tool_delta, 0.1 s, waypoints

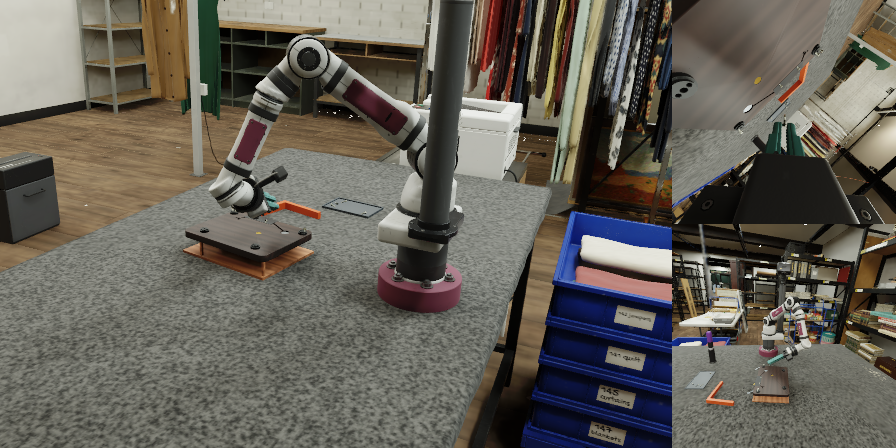R -122 461 1326, 26 40 88, -44 -76 48, 7. Camera 587, 2 36 93, 100 -4 0

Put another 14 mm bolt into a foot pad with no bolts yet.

R511476456468512434501
